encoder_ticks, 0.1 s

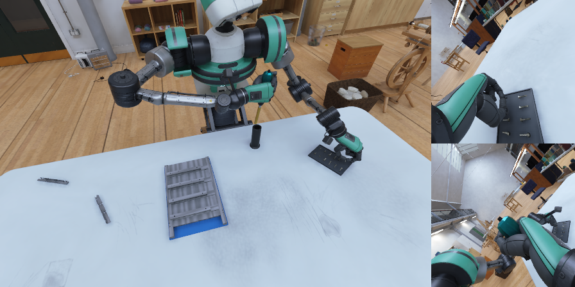R joints 99 44 -102 122 27 26 143, 306 115 326, -74 67 4, 67 74 9, 0, tips 35 64 103, 20 36 72, 5 36 73, -9 31 70, -20 29 68. L joints 21 33 -10 105 -4 -89 59, 536 387 22, 5 11 -99, -66 -75 -11, 0, tips 18 -40 106, 19 -53 108, 7 -45 65, -10 -42 58, -21 -41 53. Torso joints 206. Base. Camera 956 -221 694, -70 12 -71, 21 98 -5
3178,2546,892,3437,2351,2349,3676,0,35,64,103,20,36,72,5,36,73,-9,31,70,-20,29,68,2291,2420,1936,3243,2004,1032,2716,0,18,-40,106,19,-53,108,7,-45,65,-10,-42,58,-21,-41,53,206,0,0,2048

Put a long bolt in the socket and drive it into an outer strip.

3176,2539,902,3412,2366,2327,3682,0,34,74,97,20,45,51,5,43,51,-9,39,46,-22,38,45,2303,2433,1920,3273,2001,1019,2685,0,18,-43,105,20,-49,107,7,-44,67,-10,-42,59,-21,-40,53,207,0,0,2048
